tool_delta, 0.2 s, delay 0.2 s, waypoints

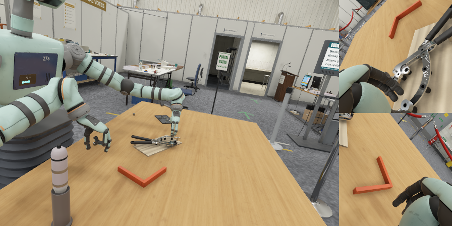R -190 326 560, -1 100 0, 100 1 -3, 29, tips 13 11 105, 12 68 106, 5 36 62. L 73 400 936, 0 100 0, -14 0 99, 24, tips 12 -21 105, 20 -57 105, 6 -58 105. Base. Camera 449, 4 30 95, 99 -14 0

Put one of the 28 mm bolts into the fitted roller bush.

R500500500501500501501t500500500i500501500m499501500 L485499464500500501499t500500500i500500500m500500501 B500499500
